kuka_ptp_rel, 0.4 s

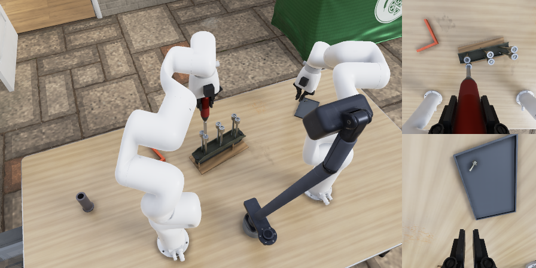R joints -24 16 0 117 11 59 33, 493 -486 102, -12 24 -96, -90 -44 0, 11. L joints 18 -15 18 102 5 93 36, 357 76 412, -1 -1 -100, 0 -100 1, 34. Camera -383 346 1256, 57 -19 -80, -35 -94 -2

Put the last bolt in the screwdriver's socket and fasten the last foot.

R: PTP_REL {A1 -4.06, A2 6.67, A3 -1.29, A4 -4.59, A5 5.79, A6 -5.44, A7 16.78}
L: GRIP(0.0)
